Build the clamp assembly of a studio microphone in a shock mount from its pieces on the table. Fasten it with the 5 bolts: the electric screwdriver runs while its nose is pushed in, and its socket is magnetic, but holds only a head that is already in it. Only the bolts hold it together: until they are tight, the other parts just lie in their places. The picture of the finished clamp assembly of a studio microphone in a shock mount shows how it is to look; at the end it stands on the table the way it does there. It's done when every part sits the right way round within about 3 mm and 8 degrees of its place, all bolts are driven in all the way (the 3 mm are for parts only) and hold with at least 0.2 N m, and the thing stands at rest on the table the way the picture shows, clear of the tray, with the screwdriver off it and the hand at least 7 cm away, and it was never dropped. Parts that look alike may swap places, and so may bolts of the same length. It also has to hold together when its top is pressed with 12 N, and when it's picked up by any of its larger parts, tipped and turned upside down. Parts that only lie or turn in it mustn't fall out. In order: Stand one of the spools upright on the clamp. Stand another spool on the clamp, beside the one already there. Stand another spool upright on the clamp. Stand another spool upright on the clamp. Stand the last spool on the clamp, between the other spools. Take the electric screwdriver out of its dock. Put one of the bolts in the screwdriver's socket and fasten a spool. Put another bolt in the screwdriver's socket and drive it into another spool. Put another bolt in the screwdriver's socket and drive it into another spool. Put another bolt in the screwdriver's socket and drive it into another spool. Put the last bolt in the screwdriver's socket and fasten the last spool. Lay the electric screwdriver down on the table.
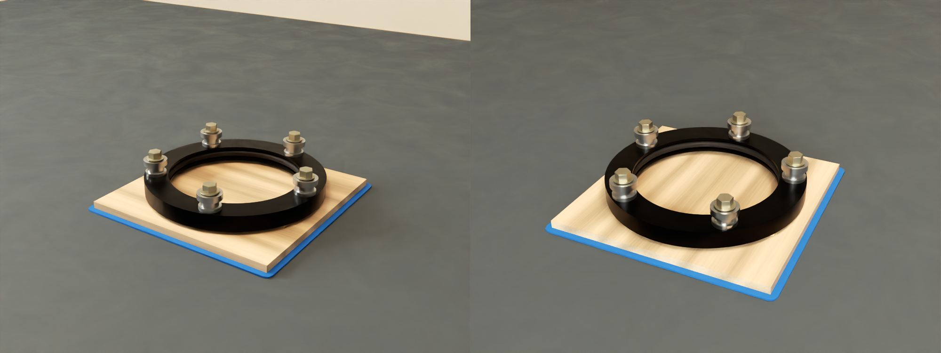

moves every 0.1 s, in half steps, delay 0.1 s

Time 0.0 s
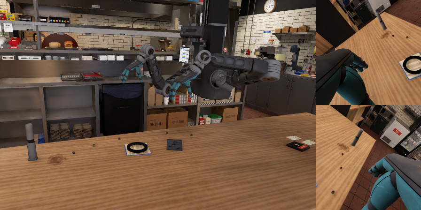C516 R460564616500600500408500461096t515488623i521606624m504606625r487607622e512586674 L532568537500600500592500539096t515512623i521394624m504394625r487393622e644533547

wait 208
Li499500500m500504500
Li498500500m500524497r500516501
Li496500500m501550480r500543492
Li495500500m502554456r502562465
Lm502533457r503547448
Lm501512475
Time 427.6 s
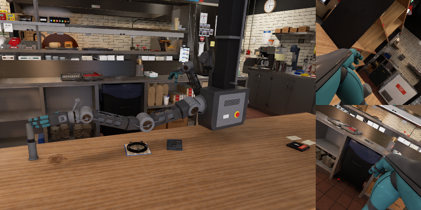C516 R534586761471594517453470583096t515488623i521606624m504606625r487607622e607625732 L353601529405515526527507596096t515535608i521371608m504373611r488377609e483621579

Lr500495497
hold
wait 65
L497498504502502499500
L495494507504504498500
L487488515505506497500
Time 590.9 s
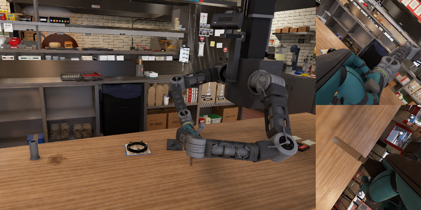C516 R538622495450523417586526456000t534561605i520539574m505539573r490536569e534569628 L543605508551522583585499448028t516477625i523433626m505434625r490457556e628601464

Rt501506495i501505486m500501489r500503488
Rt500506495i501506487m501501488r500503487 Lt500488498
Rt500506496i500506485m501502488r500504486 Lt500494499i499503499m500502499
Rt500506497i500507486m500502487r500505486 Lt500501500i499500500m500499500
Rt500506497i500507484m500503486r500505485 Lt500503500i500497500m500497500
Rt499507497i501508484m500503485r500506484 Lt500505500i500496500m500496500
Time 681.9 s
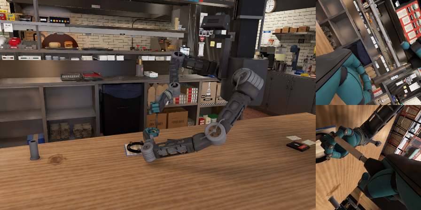C516 R486597571404525491518535408000t536564602i520536571m505538570r491534566e535532676 L502628574562481576578500437000t518458606i519449606m507456569r490459562e574608511

Li501506497
Lt501492495i501507496
Lt500495496i500504497r500500501
Lt500502499i500497500m499500503r500501503
Ri501508481 Lt500509502i499490501m499500505r500501505
Lt500510503i499490502m500500505
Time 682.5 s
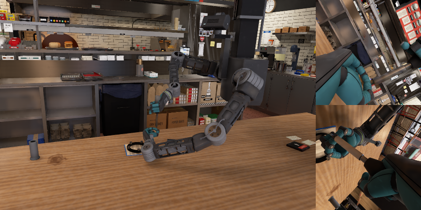C516 R486597571404525491518535408000t537564602i520536571m506538570r491534566e535532677 L502628574562481576578500437000t518458605i519449606m507456569r490459562e574608511

Rm501505480 Lt500508501m500500502
Lm500500501
Lt500501499i499499500
hold
hold
hold
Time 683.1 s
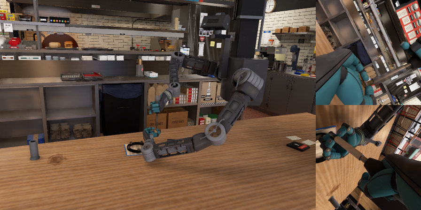C516 R486597571404525491518535408000t536564602i520536571m506538570r491534566e535532677 L502628574562481577578500437005t518468607i518438608m506457574r490459566e574608511

L497500499
L496500497
L492502493
L486504485498498501500
L482504477493496503500
L480508472486494507500
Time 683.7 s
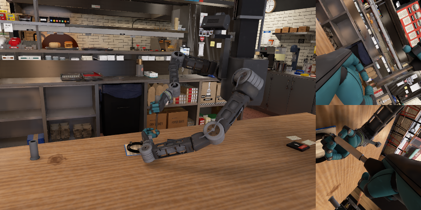C516 R486597571404525491518535408000t536564602i520536571m506538570r491534566e535532676 L500629571561482577579500438005t518468607i518438608m506457574r490459566e572607512

Rm500505480 L478510468478490510500
L478510468473488513500
L477510471471486514500
Ri501509482 L477510471469484515500
R494506496 L477512471469484515500
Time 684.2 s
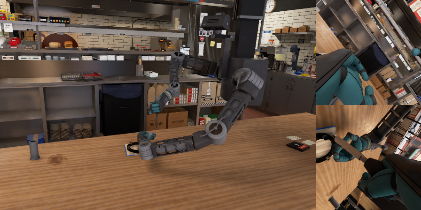C516 R486597571404525491518535408000t536564602i520536571m505538570r491534566e535532677 L493632563553507585585496447005t518468607i518438608m506457574r490459566e573604505

R486518489 L479514470469486513500
R473536477 L479514470469486513500
R462550467500502500500m501506480e489564468 L479514470471484514500e516482464
R459556462 L479514470471484514500
R461558461499502498500 L479512470469486515500
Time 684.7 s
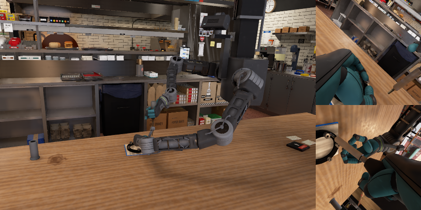C516 R479606566403525492516535408000t536564602i520536571m505538570r491534566e533540672 L487638555538538585592495461005t518468607i518438608m506457574r490459566e577600496

R469544468 L479510475469486515500
R479528479 L480510477469484515500
R491512491 L481512478471486514500
R496504497 L483512479475488512500
Rm502505480 L486510485482490509500
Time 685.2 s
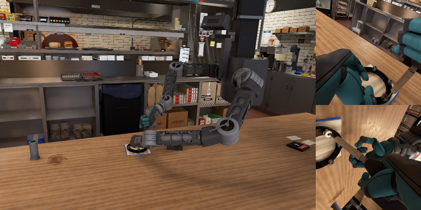C516 R473615560403525493516535408000t536564602i520536571m505538570r491534566e533550663 L481642548520564574597498475005t518468607i518438608m506457574r490459566e580595488

R500498500 L490506489487494506500
L494504496493496503500
hold
L500500500
hold
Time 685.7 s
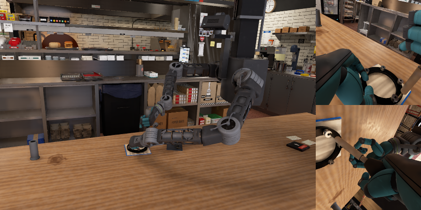C516 R473615560403525493516535408000t536564602i520536571m506538570r491534566e533550663 L479643546514571569598500480005t518468607i518438608m506457574r490459566e581594486

hold
hold
hold
hold
hold
Rm501506480
Ri501508481
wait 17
Rm500505480
hold
hold
hold
hold
hold
Rm501506480
hold
hold
hold
hold
hold
Rm502505480
hold
hold
hold
hold
hold
hold
Ri502508482
hold
hold
Rm501506480
hold
hold
hold
hold
Ri501508482
hold
hold
hold
hold
hold
hold
hold
R497502499
R496504497
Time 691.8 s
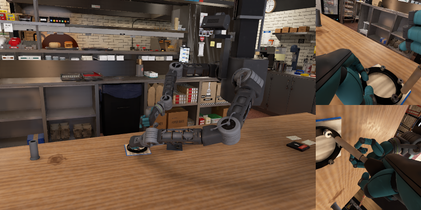C516 R473615560403525493516535408000t537564602i520536571m506538570r491534566e533550663 L479643546514571569598500480005t518468607i518438608m506457574r490459566e581594486

R494504496m500505480
R494502496
R496502497
R500502500
R499502503
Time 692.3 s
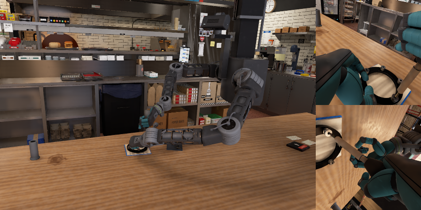C516 R472616559403525493516535408000t536564602i520536571m505538570r491534566e533552662 L479643546514571569598500480005t518468607i518438608m506457574r490459566e581594486

R498502501
R498502501m501506480
R500502500
R500504500
R500504500
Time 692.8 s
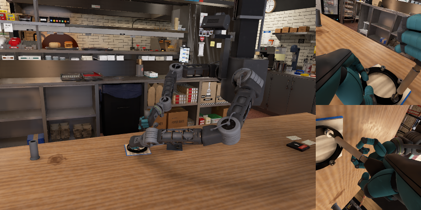C516 R472617559403525493516535408000t536564602i520536571m505538570r491534566e533552662 L479643546514571569598500480005t518468607i518438608m506457574r490459566e581594486

R502504499
R499504498
hold
R501502497
R501504497m502505480
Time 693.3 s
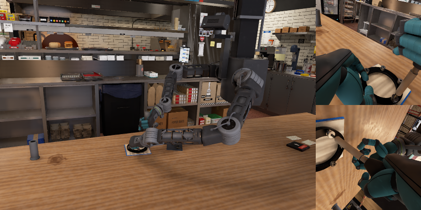C516 R472618559403525493516535408000t536564602i520536571m505538570r491534566e533553662 L479643546514571569598500480005t518468607i518438608m506457574r490459566e581594486

R501504497i501509481
R500506500
R500508500
R501508502
R502508499
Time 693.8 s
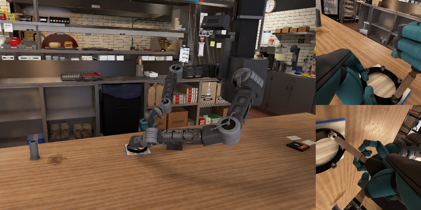C516 R472620559403525493516535408000t536564602i520536571m506538570r491534566e533555661 L479643546514571569598500480005t518468607i518438608m506457574r490459566e581594486

R500506500
R500498500
hold
hold
R500500500
